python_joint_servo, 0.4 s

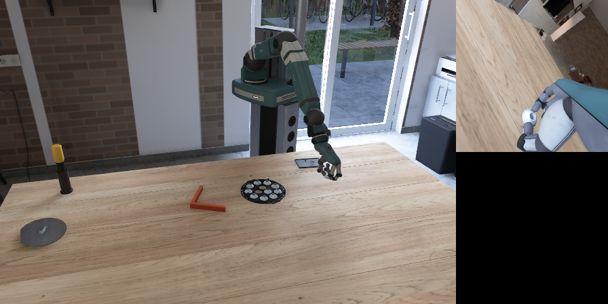R joints -69 60 78 3 -14, 309 650 67, 16 -1 -99, 17 98 2, 13, tips 17 28 107, 17 67 107, 7 45 63. Torso joints 648. Base. Camera 1405 1344 803, -58 -68 -45, -75 66 -1
arm.servo_j([-1.196, 1.043, 1.366, 0.046, -0.250])
arm.gripper.move(0.013)
arm.move_thumb(0.017, 0.028, 0.107)
arm.move_index(0.017, 0.067, 0.107)
arm.move_middle(0.007, 0.045, 0.063)
torso.move(0.648)
base.move(0.000, 0.000, 0.000)

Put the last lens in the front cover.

arm.servo_j([-1.056, 0.999, 1.467, -0.016, -0.312])
arm.gripper.move(0.000)
arm.move_thumb(0.017, 0.034, 0.104)
arm.move_index(0.018, 0.061, 0.105)
arm.move_middle(0.007, 0.044, 0.063)
